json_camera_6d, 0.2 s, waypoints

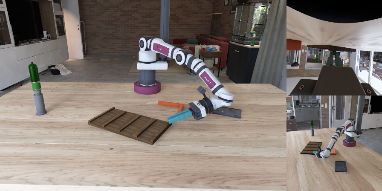R 113 99 834, -93 36 -3, 16 35 -93, 6. Camera 410, 0 -94 -34
{"arm": {"position": [0.113, 0.099, 0.834], "rotation": [0.322, 0.868, 0.379, 0.157, 0.345, -0.925], "gripper": 0.006}}

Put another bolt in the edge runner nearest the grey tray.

{"arm": {"position": [0.112, 0.101, 0.834], "rotation": [0.322, 0.868, 0.379, 0.158, 0.345, -0.925], "gripper": 0.005}}
